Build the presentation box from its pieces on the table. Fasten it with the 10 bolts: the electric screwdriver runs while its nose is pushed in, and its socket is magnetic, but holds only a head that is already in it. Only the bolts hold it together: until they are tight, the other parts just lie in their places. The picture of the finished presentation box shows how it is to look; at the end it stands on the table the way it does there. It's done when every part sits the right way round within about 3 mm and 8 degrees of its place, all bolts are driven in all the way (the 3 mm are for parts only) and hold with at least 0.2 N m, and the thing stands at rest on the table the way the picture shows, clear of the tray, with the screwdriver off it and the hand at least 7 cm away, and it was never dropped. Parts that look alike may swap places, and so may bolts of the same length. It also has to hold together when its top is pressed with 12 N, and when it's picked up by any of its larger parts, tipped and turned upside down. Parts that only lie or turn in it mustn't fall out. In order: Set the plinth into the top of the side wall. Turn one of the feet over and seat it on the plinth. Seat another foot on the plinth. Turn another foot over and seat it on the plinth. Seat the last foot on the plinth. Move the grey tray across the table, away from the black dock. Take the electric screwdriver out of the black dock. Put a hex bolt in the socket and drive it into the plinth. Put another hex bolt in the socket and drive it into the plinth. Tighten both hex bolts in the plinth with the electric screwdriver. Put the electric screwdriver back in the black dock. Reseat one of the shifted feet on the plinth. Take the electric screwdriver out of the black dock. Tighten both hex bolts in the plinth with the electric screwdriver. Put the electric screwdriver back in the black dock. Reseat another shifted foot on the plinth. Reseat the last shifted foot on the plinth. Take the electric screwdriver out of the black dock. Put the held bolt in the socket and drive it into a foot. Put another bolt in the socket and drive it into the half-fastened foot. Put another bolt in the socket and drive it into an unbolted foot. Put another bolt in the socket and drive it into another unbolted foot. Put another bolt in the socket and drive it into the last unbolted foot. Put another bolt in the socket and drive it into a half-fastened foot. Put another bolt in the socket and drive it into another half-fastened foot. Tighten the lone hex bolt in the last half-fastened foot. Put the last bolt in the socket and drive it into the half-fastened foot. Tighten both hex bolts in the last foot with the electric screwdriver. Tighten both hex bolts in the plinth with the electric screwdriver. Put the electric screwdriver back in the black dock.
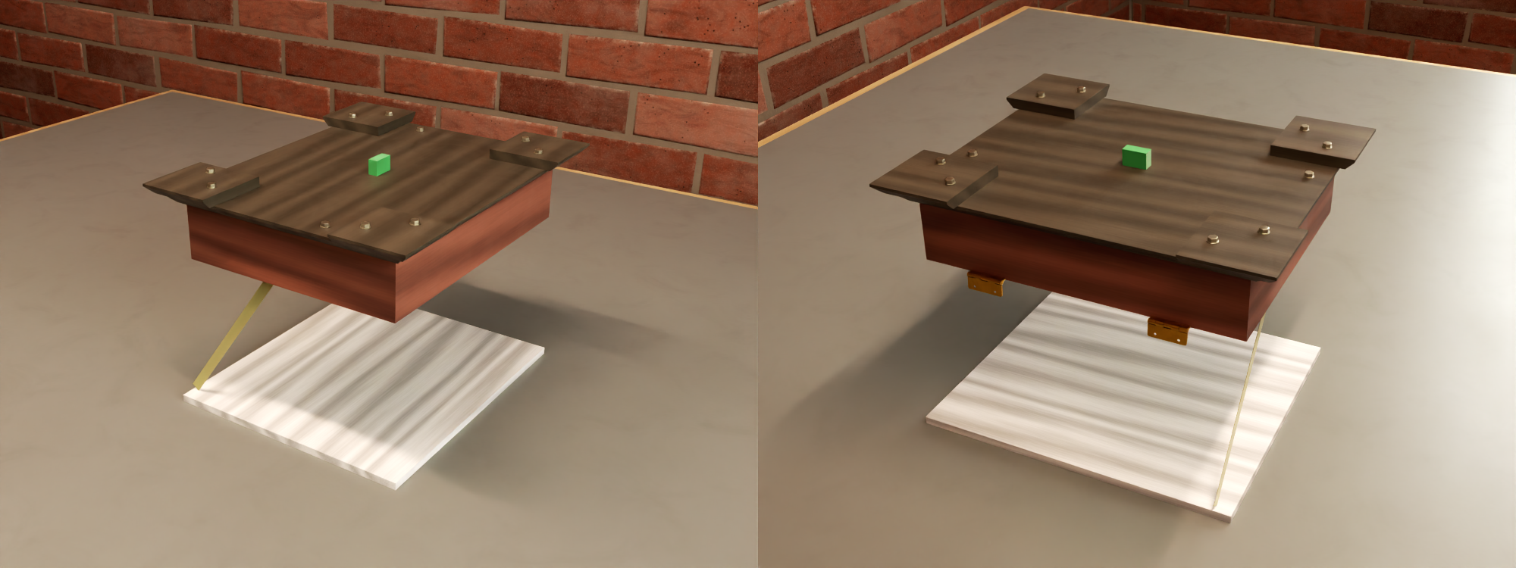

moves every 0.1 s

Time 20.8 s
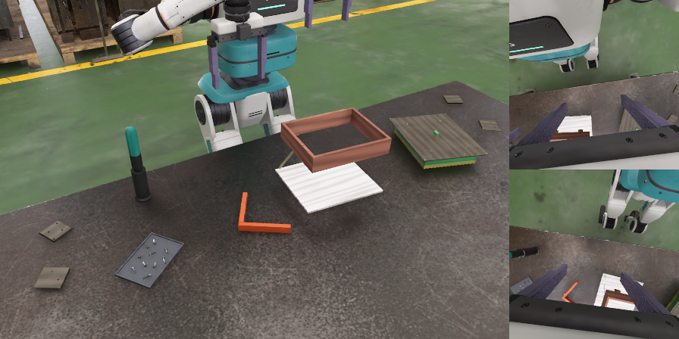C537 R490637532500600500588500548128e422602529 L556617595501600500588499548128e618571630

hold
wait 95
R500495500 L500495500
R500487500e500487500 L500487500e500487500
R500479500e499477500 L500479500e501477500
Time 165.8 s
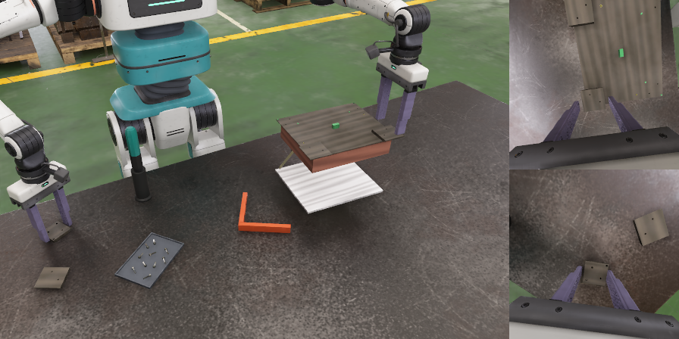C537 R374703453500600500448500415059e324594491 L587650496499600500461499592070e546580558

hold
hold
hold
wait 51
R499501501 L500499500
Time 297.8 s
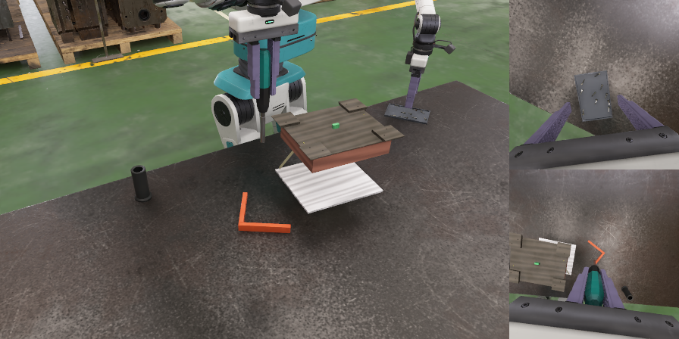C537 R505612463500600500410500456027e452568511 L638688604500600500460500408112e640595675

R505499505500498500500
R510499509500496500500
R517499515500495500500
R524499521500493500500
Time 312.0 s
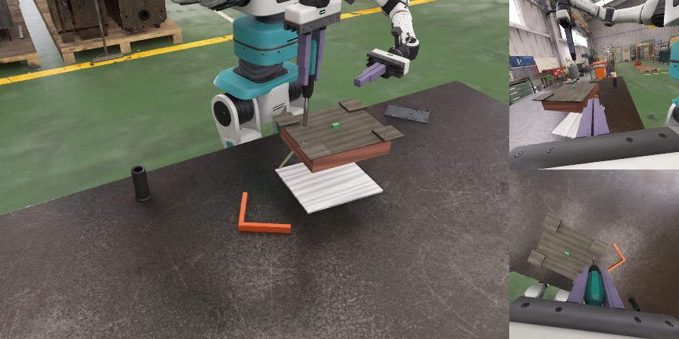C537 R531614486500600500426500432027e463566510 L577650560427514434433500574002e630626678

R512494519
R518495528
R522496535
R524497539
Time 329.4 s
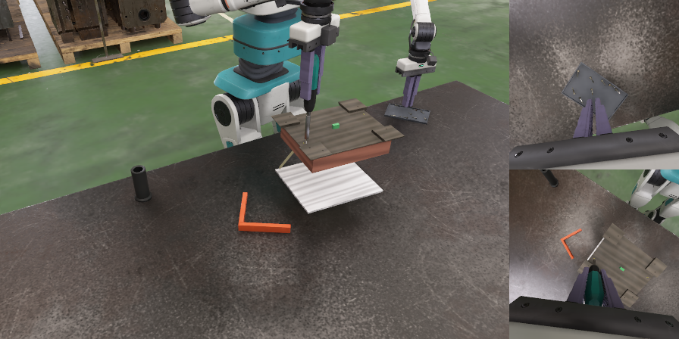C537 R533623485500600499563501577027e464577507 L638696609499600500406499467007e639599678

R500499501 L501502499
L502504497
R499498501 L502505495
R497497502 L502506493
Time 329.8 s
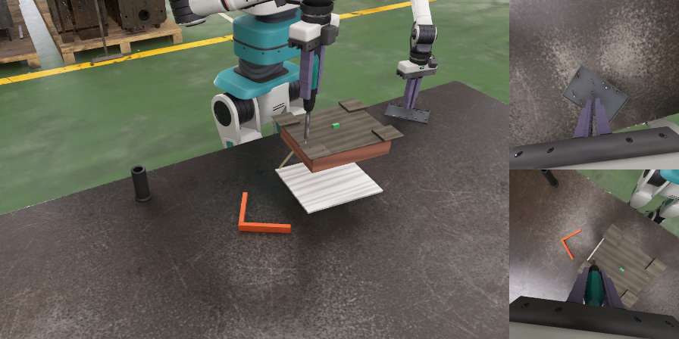C537 R533623486500600499563501577027e464577507 L638698607499600500406499467007e639599676

R497497502 L502507494
L502507496
R500499501 L501507497
R500500501 L501507499
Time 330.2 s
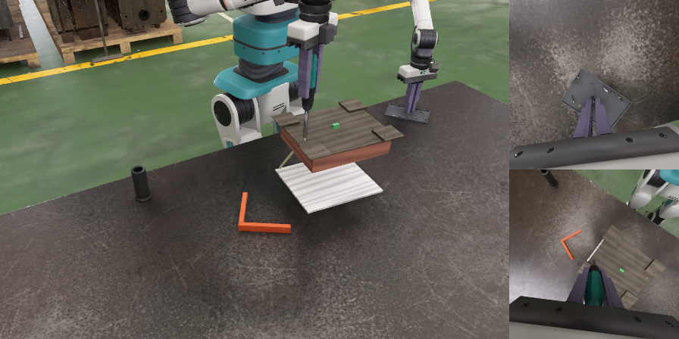C537 R532623486500600499563501577027e463577507 L639701606499600500406499467007e639601673

R500502501 L500505501
R500503500 L500503501
R500502500
R500503500
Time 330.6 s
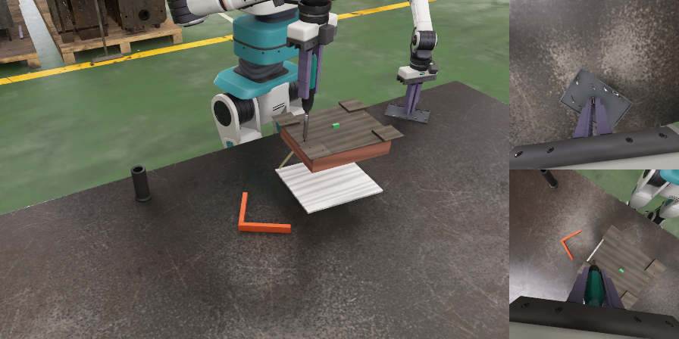C537 R532623486500600499563501577027e463577507 L639702606499600500406499467007e639602673

hold
hold
hold
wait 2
R499502499
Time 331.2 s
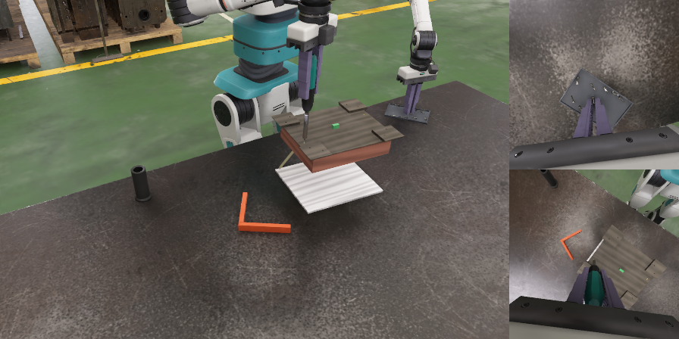C537 R532623486500600499563501577027e463577507 L639702606499600500406499467007e639602673

R498501498
R499500498
R501500499
R502500501
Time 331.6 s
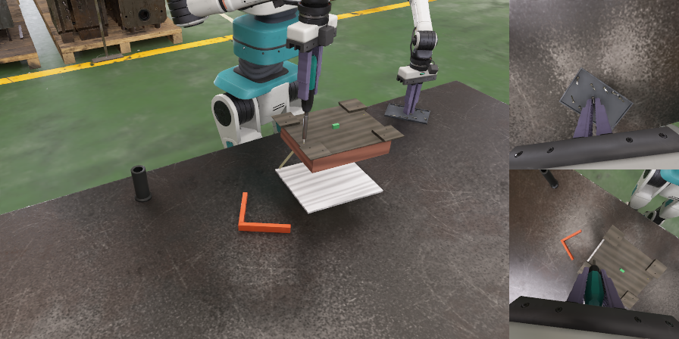C537 R532624486499600500563501577027e463577507 L639702606499600500406499467007e639602673

R499499503
R498499501
R499500497
R501500497501500500500
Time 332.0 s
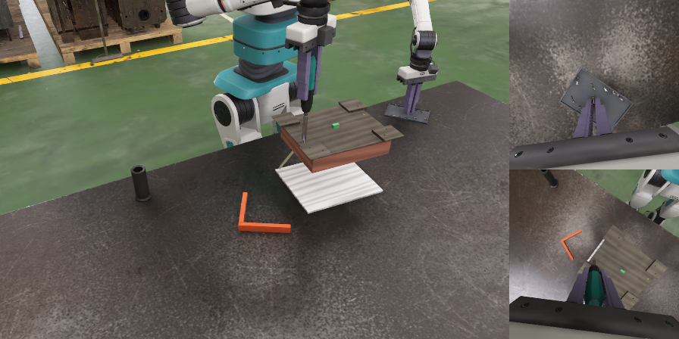C537 R531624486500600500563500578027e462577507 L639702606499600500406499467007e639602673

R502499502
R502499504
R499499503
R498499500
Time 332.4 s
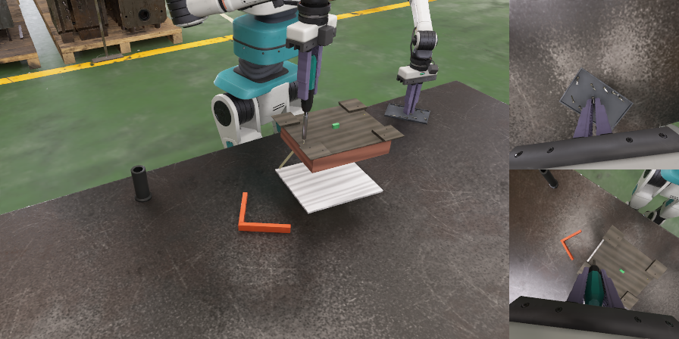C537 R531624486500600499563501577027e462577507 L639702606499600500406499467007e639602673

R501499498
R503499498
R502500501
R500500502
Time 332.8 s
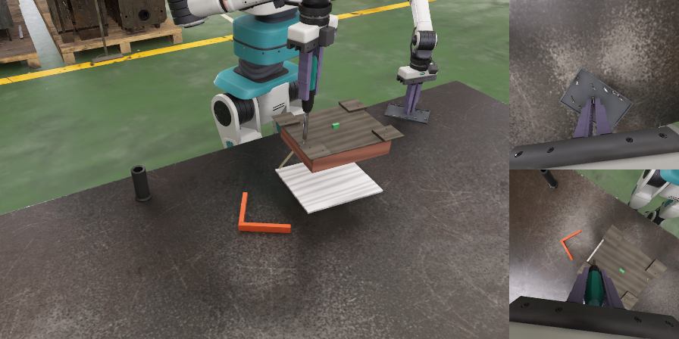C537 R532624486499600500563501578027e463577507 L639702606499600500406499467007e639602673

hold
hold
hold
hold
hold
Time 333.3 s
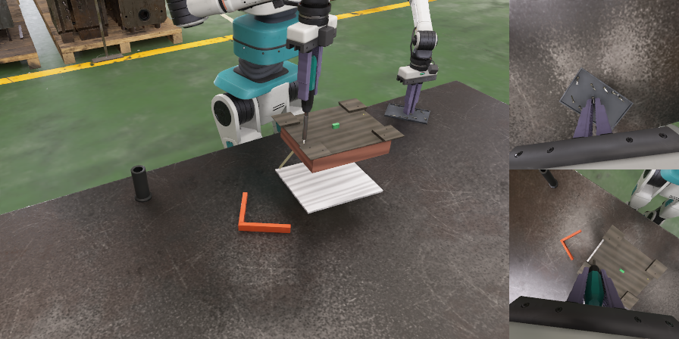C537 R532624486500600500563500577027e462577507 L639702606499600500406499467007e639602673

R500500500 L500501500500500500493
R500501500 L501501500
R500502500
R500505500
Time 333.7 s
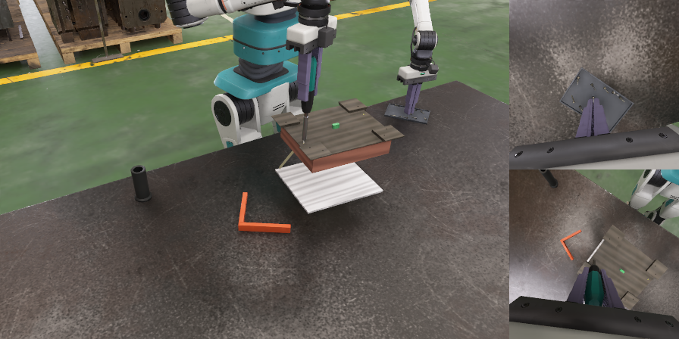C537 R532625486500600500563501577027e462578507 L639702606499600500406499467002e639602673

R500506500501499500500 L500500500
R500505500
R500506501501498500500
R500506500501497500500
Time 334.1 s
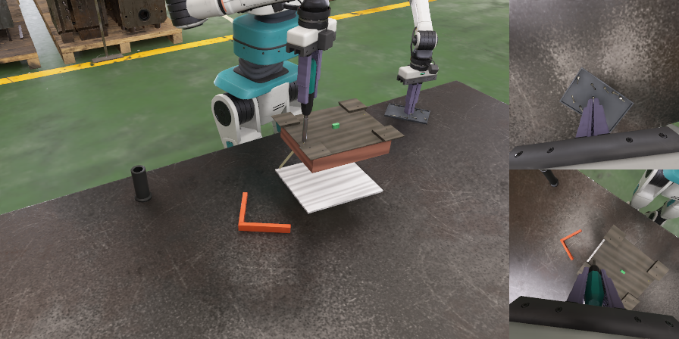C537 R532626486500600499562501579027e462578507 L639702606499600500406499467002e639602673

R500505500501497500500
R500505500501496500500
R500505500501496500500
R500505500501496500500 L501498500
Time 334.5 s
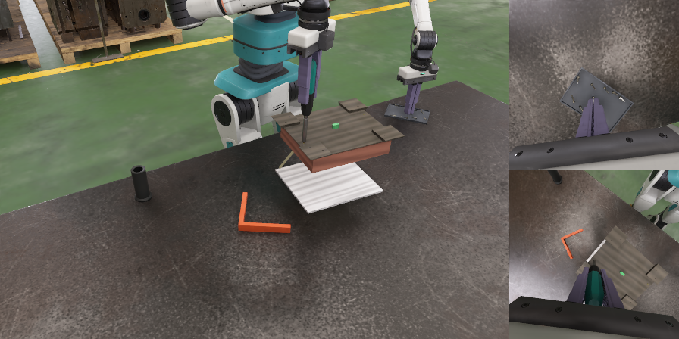C537 R532626486500600500558500582027e462579507 L639702606499600500406499467002e639602673

R500505501501496500500 L501495500
R500505501501497500500 L501490500
R500505501501497500500e498498501 L499486499
R500505501501496500500 L494484496498503502500
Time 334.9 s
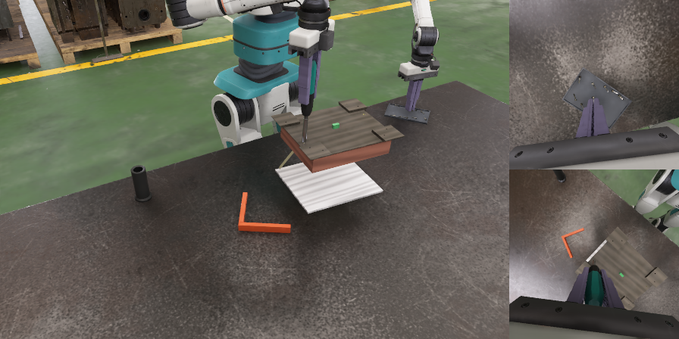C537 R532626486500600499553501585027e462578507 L639698606499600500406499467002e639600675

R500504501501496500500 L489484491495506505500
R500505501501496500500 L482484484491510509500
R500505501501497499500 L475485480489512511500e499496508
R499505501501498499500 L473485479487513511500
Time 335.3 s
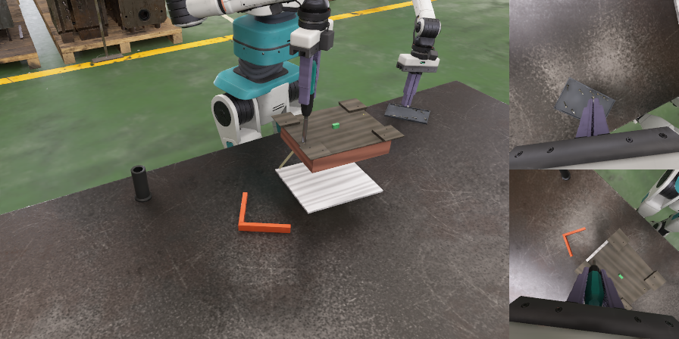C537 R532627486500600499549501587027e462578507 L632691600487599489403485482002e639599678

L474484478485514510500
R500505501502499500500 L474484479485514510500
L473482479484513510500
L472482479483512509500
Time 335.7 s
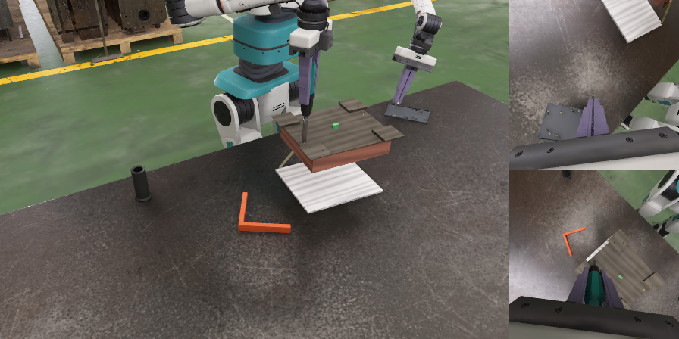C537 R531627486500600499547501588027e461578507 L620683591468591472405469507002e638600681

R500504501 L472482479483512509500
L473481480483512508500
L474480480482512507500
L474479480481511507500
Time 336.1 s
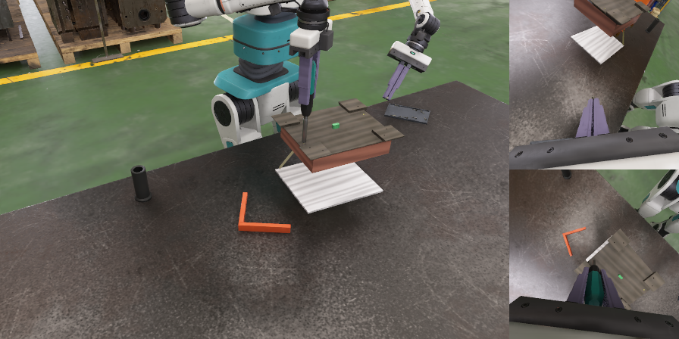C537 R531627486500600499547501588027e461578507 L608675582452576457413464534002e637603683

R500504501501500500500 L473479480480510507500
L472481480480509506500e498510500
L473482480480508505500
L474481480479508505500
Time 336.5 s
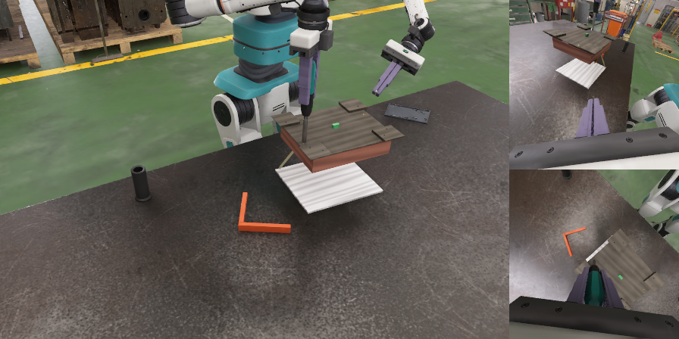C537 R531627486500600499547501588027e461578507 L595666573439556444422470556002e636607683

L475480481478507505500
R500503501 L476479482478506504500
R500502500 L476479482479505504500
R500501500 L476480482479504504500
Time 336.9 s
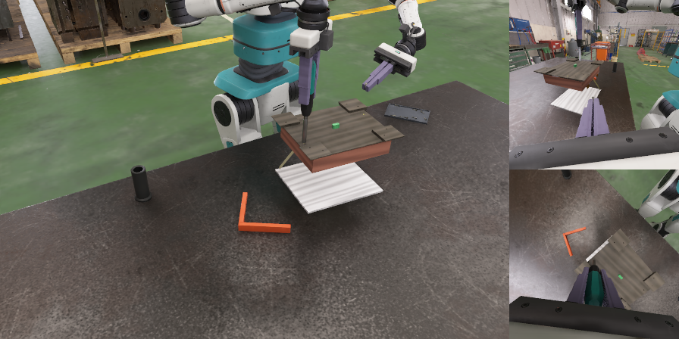C537 R531627486500600499547501588027e461578507 L584656565430532436430486570002e634617680

R500500500 L479482483481503503500
L486487488486502502500
R501501501 L492492493491501501500
L497497497496500501500
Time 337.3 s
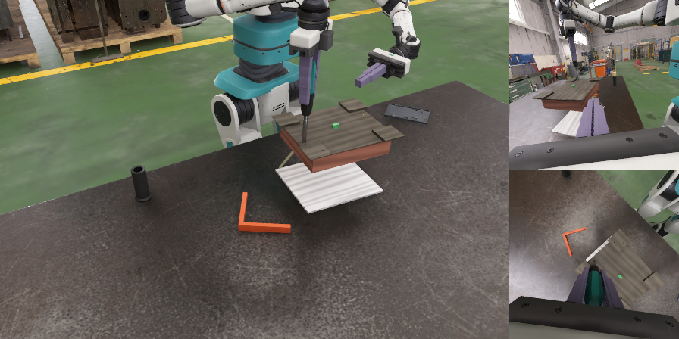C537 R531626486500600500547500588027e462578507 L578650559427514434433500574002e630626678

L499499500
hold
hold
hold
R500503501
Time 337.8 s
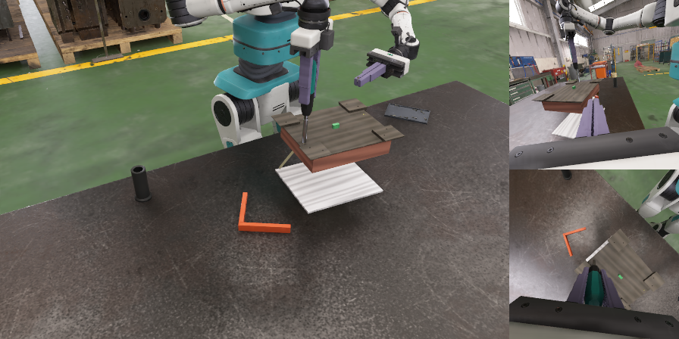C537 R532626486500600499547501588027e462577507 L578650559427514433433500574002e630626678

R500507501
R500508501
R501506500
L500501499
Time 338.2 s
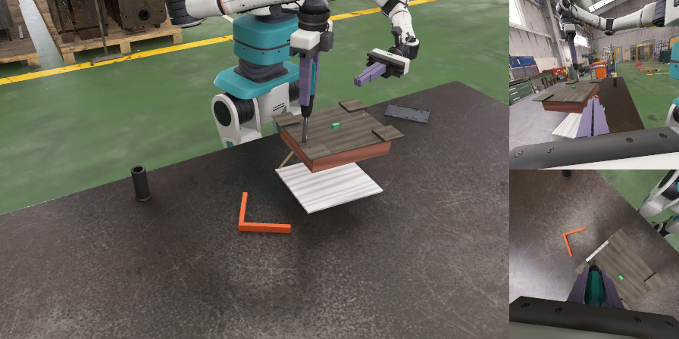C537 R532627486500600499547501588027e462578507 L578650559427514433433500574002e630626678

R501506500
hold
hold
hold
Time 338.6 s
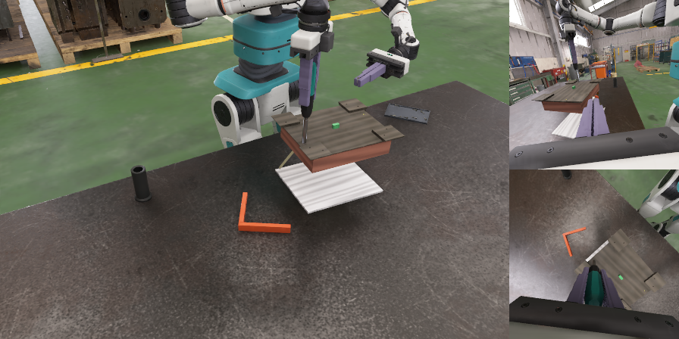C537 R532628486499600499547501588027e462578507 L577650559427514433433500574002e630626678

hold
hold
hold
hold
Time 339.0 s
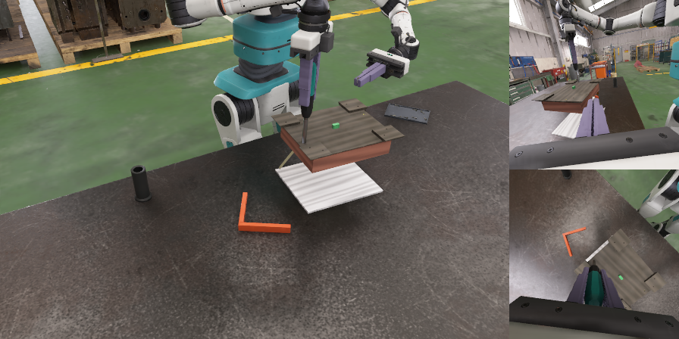C537 R532628486499600499547501588027e462578507 L577650559427514433433500574002e630626678

R500505500
R500503500
R500499500
R501498500
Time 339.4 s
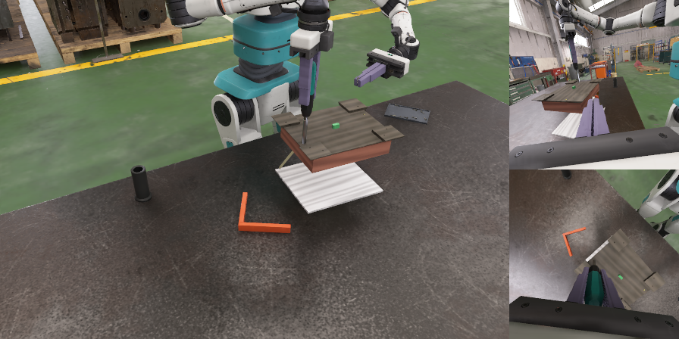C537 R532627486500600500547501588027e462578507 L578650559427514433433500574002e630626678

hold
R501500501
hold
hold
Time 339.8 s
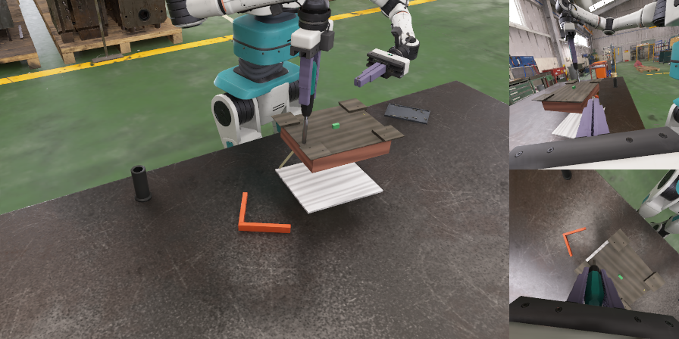C537 R532627486499600499547501588027e462578507 L578650559427514433433500574002e630626678

hold
hold
R500500500501503499500
R501500500501520499500
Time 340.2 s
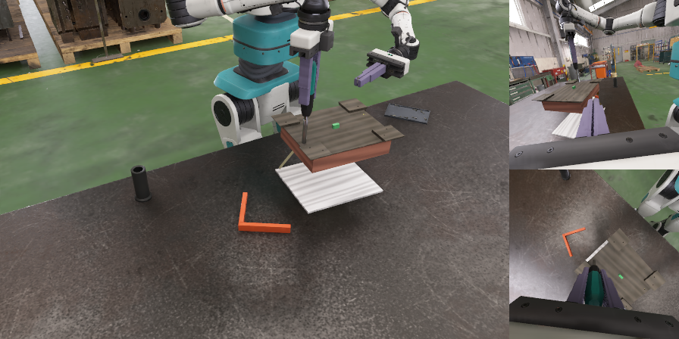C537 R532627486500600500553500585027e462578507 L578650559427514433433500574002e630626678

R501500501501541500500
R501500501500551500500
R501500501501552499500
R500500500501553499500
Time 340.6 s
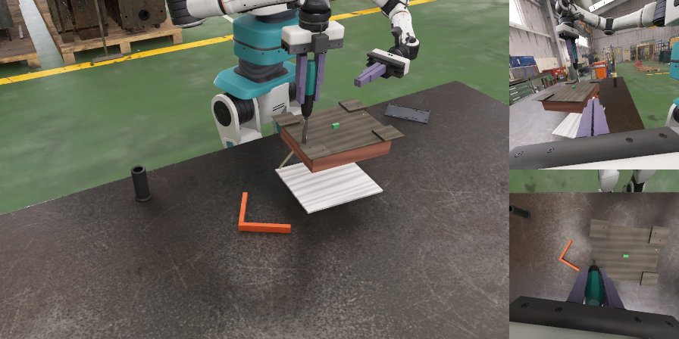C537 R532627486499600500597501525027e462578507 L578650559427514433433500574002e630626678

R500500500501553499500e498497501
R501500500501553499500
R501500500500553500500
R501500500500553500500
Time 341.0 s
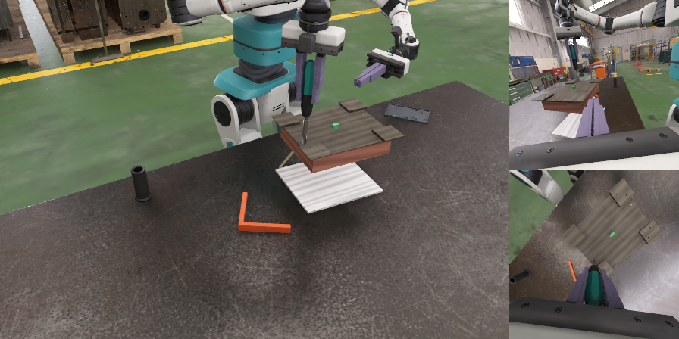C537 R532627485499600500585501447027e462577507 L577650559427514433433500574002e630626678

R500500500500553499500
R500500499500553499500e497497501
R501500499500553499500
R501500500500553500500
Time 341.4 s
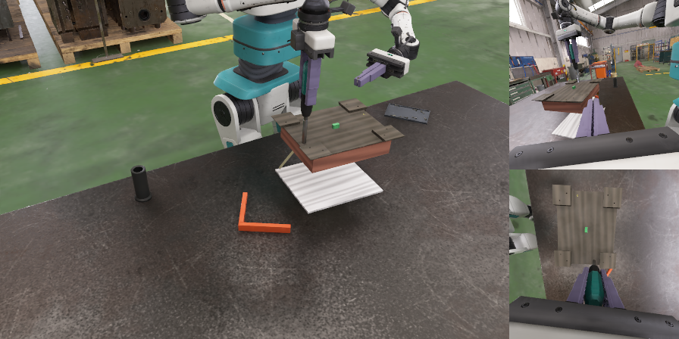C537 R531627485500600500520501402027e462576507 L578650559427514433433500574002e630626678

R501500500500553500500
R500500499500553499500
R500499499500553499500e497497501
R500500499500553499500
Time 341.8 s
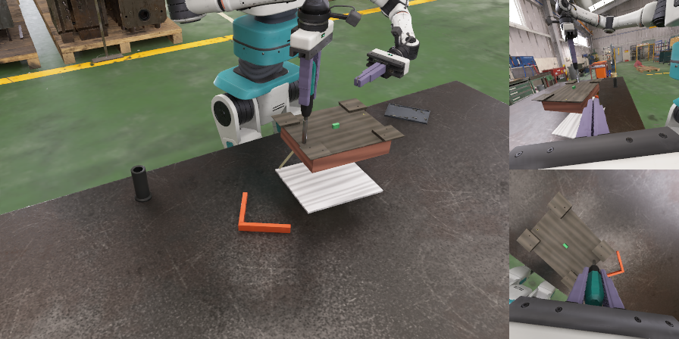C537 R531627485500600501442501418027e462575507 L577650559427514433433500574002e630626678

R501500500500550500500
R501500500499532500500
R500501500499512500500
R500502500500502499500
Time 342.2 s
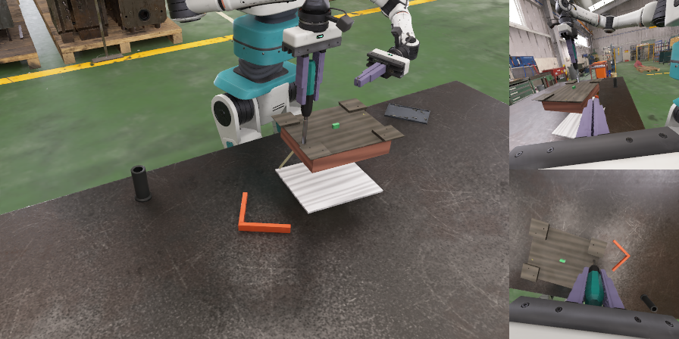C537 R531627485500600500415500447027e462575507 L578650559427514433433500574002e630626678

hold
R500503500
hold
hold
R500502500
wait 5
R500503500500503500500
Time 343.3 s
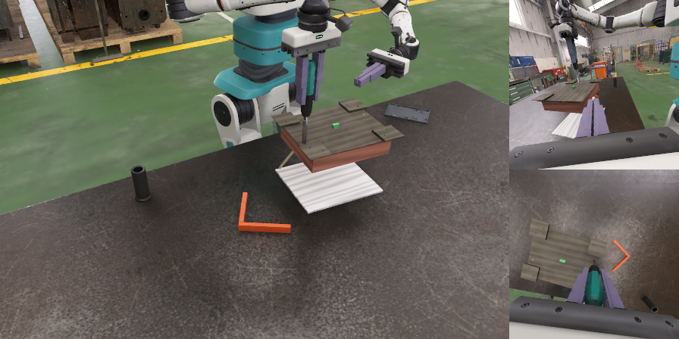C537 R531627485500600500415500447027e461575507 L577650559427514433433500574002e630626678

R500503500500521500500
R500503500500539500500
R500503500500546500500e498497501
R499502501500547500500
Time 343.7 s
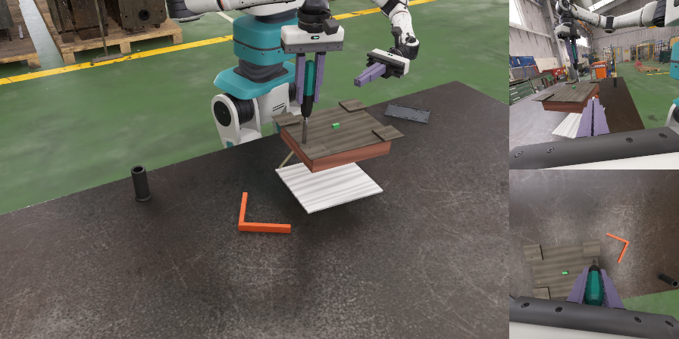C537 R531627486500600500400500492027e461574508 L578650559427514433433500574002e630626678

R499502501500545500500
R500503501501542500500
R500502500501539500500
R500502500501536500500
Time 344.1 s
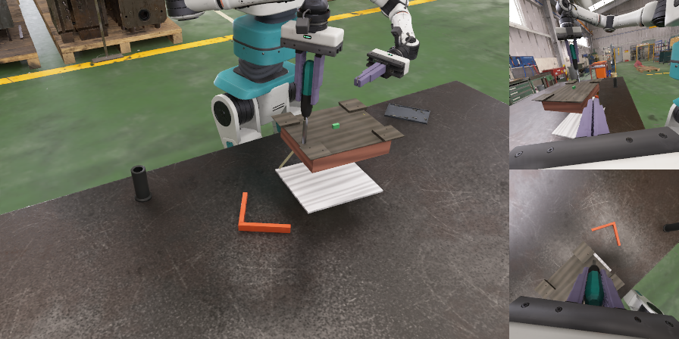C537 R531627486500600500416500554027e461574508 L577650559427514433433500574002e630626678

R499503500500532500500
R500503501500527500500e498497501
R500502501500522500500
R500502501501518500500
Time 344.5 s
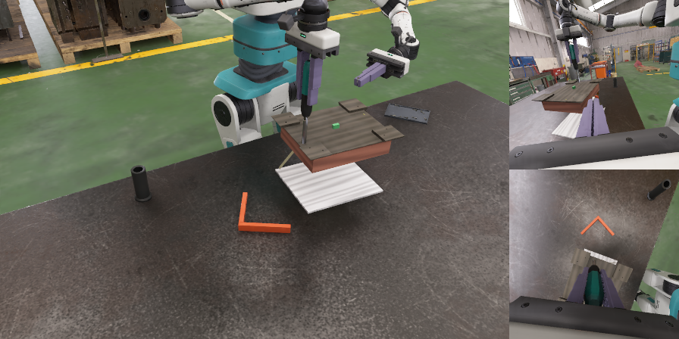C537 R531627486500600499446501584027e461573508 L578650559427514433433500574002e630626678

R500503501501512500500
R500502501501507500500
R500500501
R500498501
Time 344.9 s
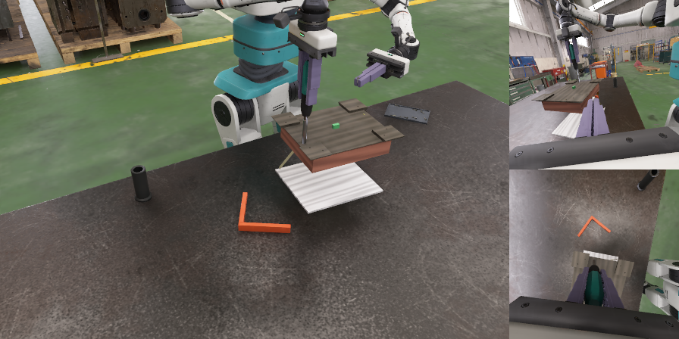C537 R531627486500600500457500590027e461573508 L578650559427514433433500574002e630626678

hold
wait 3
R500500501
R500501501
R500502501
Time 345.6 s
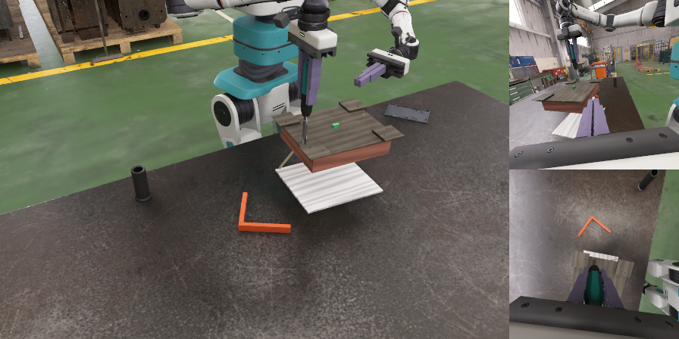C537 R531627486500600500457501590027e461573508 L578650559427514433433500574002e630626678

R500502501501503500500
R500502501501515500500
R500502502501527500500
R500502501501526500500
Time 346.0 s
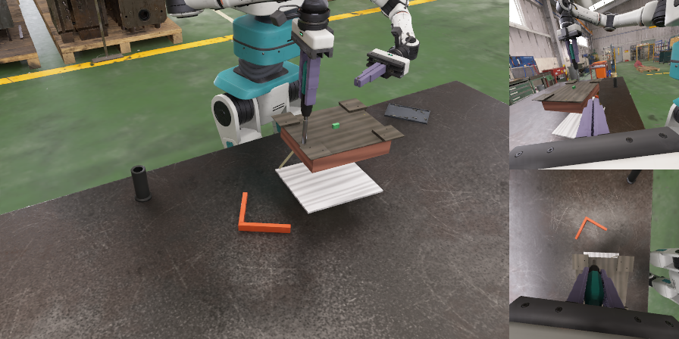C537 R531627486500600499477501597027e461573508 L578650559427514433433500574002e630626678

R500502501501518500500
R500501501501510500500
R500500501
R500499501
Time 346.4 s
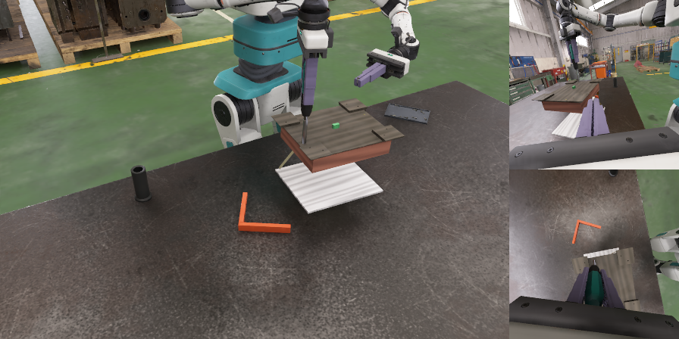C537 R531627486500600499494501600027e461573508 L578650559427514433433500574002e630626678

hold
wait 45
R500497501
R500495501
R500493501
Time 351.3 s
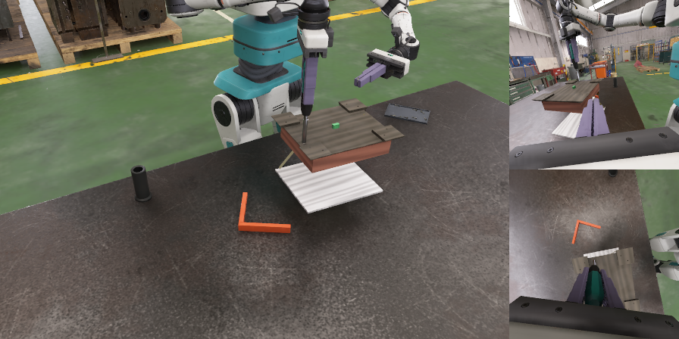C537 R531626486500600500494500600027e461572508 L578650559427514433433500574002e630626678

R500489501
R500485500
R502483503500497500500
R506483509500492500500
